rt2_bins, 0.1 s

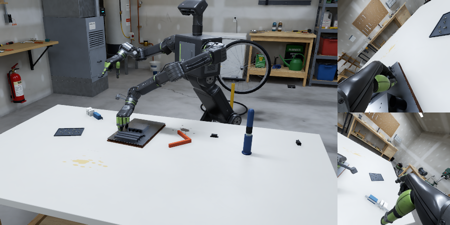R 520 -240 1018, 33 9 -94, 91 24 34, 72, tips 15 -12 123, 15 106 123, 6 43 75, -10 40 66, -21 39 59. L 610 93 792, 15 18 -97, -82 -52 -23, 0, tips 16 -54 122, 16 -62 124, 6 -45 67, -10 -41 59, -22 -41 54. Base. Camera 1229 1495 1476, -52 -78 -36, -83 55 0

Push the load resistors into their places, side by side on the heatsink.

0 128 128 128 128 128 128 63 128 128 128 128 128 128 128 128 128 128 128 128 128 128 128 128 128 128 128 128 128 255 128 128 128 128 128 128 128 128 128 128 128 128 128 128 128 128 128 128
